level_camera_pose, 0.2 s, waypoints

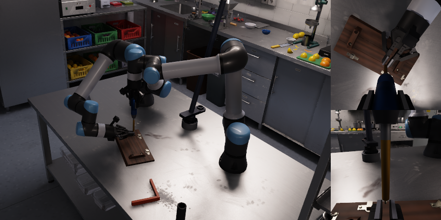R -145 1063 1575, 92 24 30, 31 0 -95, 10. L -123 871 1581, -1 100 1, -76 -1 65, 32. Camera 1892, 3 50 87, 100 -5 0
R464766644592524530531500405010 L469718645499600501424499565032

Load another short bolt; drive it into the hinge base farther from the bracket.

R461765643592525530531501405010 L471718643499600501424499565023
